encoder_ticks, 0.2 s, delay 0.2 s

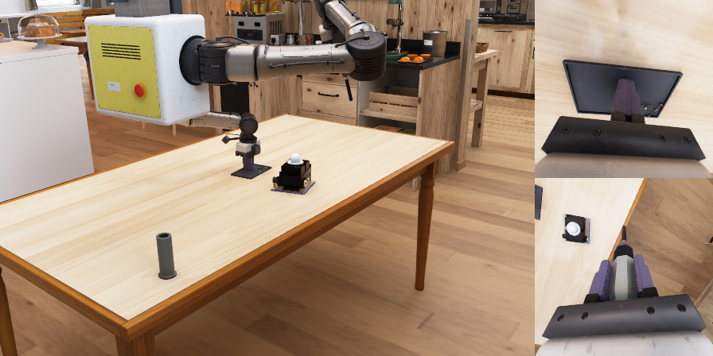R joints 90 64 -68 116 80 -94 -165, 506 -330 489, 42 0 -91, 52 -82 24, 30. L joints 47 15 -69 65 48 -81 -44, 558 106 22, 0 5 -100, 100 0 0, 0. Torso joints 421. Base. Camera -1072 -1215 733, 75 57 -34, 59 -80 -3
3072,2778,1275,3372,2960,977,168,30,2586,2222,1265,2785,2590,1128,1546,0,421,0,0,2048

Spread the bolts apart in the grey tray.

3073,2778,1275,3371,2960,977,167,0,2592,2223,1268,2791,2593,1117,1549,11,421,0,0,2048
